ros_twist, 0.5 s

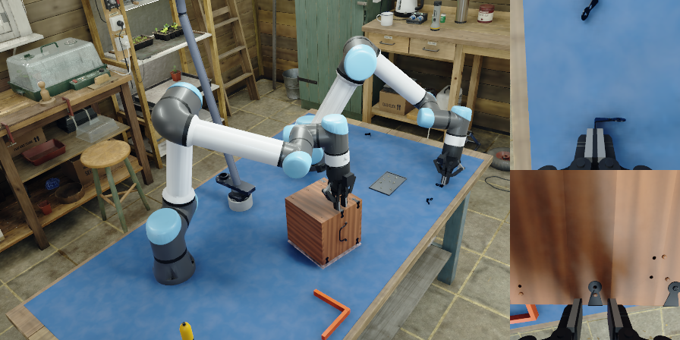R 499 -26 237, 8 -2 -100, 22 97 0, 23. L 626 568 30, 1 -31 -95, -99 9 -4, 0. Camera 1166 -1089 1183, -59 60 -54, 75 65 -10

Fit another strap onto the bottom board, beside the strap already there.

right_twist: {linear: {x: 0.000, y: 0.000, z: 0.000}, angular: {x: 0.00, y: 0.00, z: 0.00}}
right_gripper: {position: 0.023}
left_twist: {linear: {x: -0.024, y: -0.059, z: 0.073}, angular: {x: -0.12, y: 0.09, z: -0.03}}
left_gripper: {position: 0.000}
